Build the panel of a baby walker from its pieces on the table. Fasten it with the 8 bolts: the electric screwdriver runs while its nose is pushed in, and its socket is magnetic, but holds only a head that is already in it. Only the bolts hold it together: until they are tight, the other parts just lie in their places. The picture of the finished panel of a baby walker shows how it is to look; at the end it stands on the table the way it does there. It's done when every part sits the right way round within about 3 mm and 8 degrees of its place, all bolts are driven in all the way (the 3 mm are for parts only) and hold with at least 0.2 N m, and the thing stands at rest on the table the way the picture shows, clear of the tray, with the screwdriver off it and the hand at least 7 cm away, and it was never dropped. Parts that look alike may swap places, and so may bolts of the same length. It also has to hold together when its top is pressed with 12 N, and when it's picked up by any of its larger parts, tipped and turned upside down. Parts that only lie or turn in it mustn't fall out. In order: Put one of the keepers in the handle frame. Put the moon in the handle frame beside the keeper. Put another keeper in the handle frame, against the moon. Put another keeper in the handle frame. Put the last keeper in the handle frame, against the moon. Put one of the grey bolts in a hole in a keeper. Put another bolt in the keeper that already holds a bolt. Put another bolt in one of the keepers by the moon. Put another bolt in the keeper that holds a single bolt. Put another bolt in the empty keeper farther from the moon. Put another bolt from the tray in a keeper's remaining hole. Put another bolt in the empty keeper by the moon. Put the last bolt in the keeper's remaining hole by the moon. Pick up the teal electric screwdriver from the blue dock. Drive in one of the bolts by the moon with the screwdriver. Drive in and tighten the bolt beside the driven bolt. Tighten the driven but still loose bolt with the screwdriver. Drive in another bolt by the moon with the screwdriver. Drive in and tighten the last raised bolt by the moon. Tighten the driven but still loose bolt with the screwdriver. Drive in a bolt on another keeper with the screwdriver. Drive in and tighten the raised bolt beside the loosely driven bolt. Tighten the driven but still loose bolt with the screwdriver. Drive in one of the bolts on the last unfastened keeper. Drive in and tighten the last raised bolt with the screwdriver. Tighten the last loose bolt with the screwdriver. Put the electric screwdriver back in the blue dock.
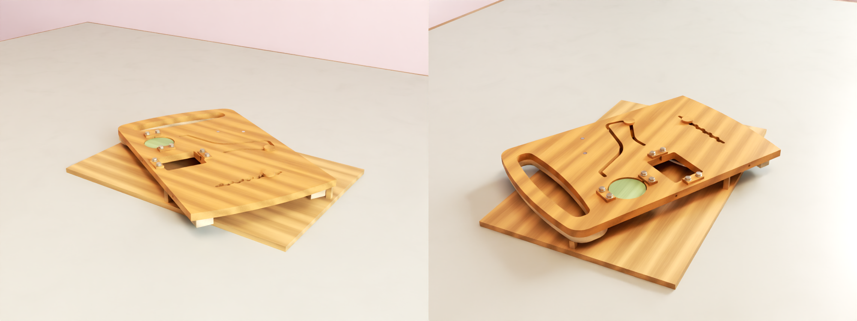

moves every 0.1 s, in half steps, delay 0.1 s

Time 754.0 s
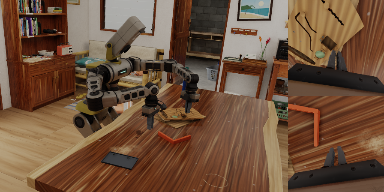C518 R516645569501600499445500417011e450602547 L577645637495600495571500429006e551586706

R425502424516556517500
R426504426515556515500
R427502423516556512500
R427502423517558510500
R428502425517558508500
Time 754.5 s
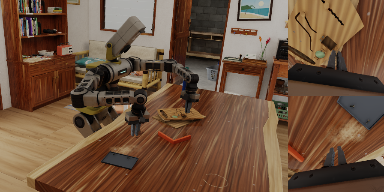C518 R498646550491598515412500452011e431599546 L577645637495600495571500429006e551586706

R430504426515556504500
R433510427513556501500
R441522434511554500500
R457538456507544501500
R474542476503532501500
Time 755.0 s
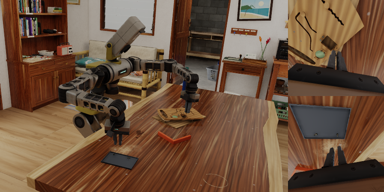C518 R480648530501595532400500503011e416595548 L577645636495600495571500429006e551586706

R489534490500518500500
R497520497500508500500
R500508500
hold
hold
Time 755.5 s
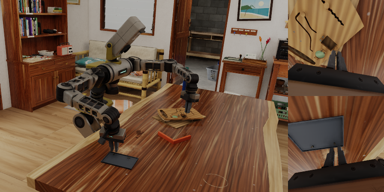C518 R476656527506594533402500520011e413595548 L577645637495600495571500429006e551586706

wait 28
R500502500 L501502502
R499506498 L504510505
R499512498 L510520507
R500512496 L509522505
R500510496 L503518503
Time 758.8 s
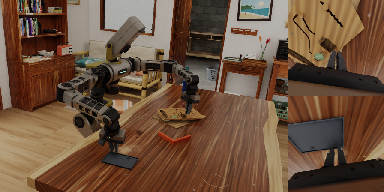C518 R476657527506594533402500519011e414595548 L579648637495600495571500429006e552587706

R500508496 L501512502
R500508496 L502510499
R501506497 L502508499
R500504500 L500506500
hold
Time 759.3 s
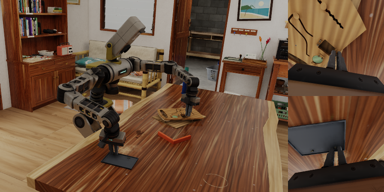C518 R476659526506594533402500519011e415596548 L579651638495600495571500429006e552589706

hold
R500500500500500500495
L502502499
L503502501
R500500500500500500497
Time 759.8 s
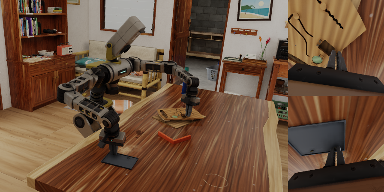C518 R476659526506594533402500519006e415596548 L579651638495600495571500429006e552589706

hold
hold
L501502502
L500502504
R499500498
R499500492 L498502501
